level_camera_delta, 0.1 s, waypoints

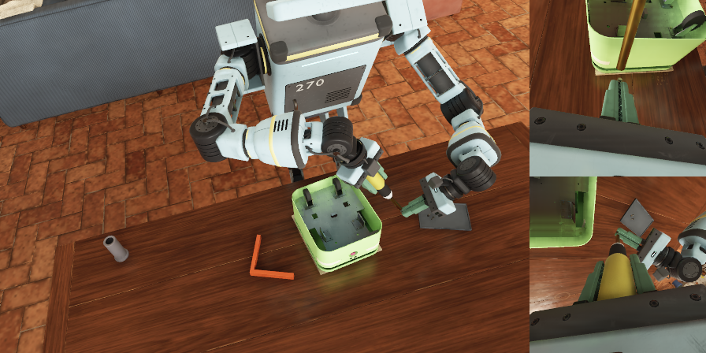R 181 819 627, 49 87 2, 63 -38 68, 36. L 279 978 636, -75 66 -4, -5 0 100, 2. Base. Camera 1862, -10 77 63, 99 13 0

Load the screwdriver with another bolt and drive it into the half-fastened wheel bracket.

R499498500500500501490 L500500500500501499498 B500500500
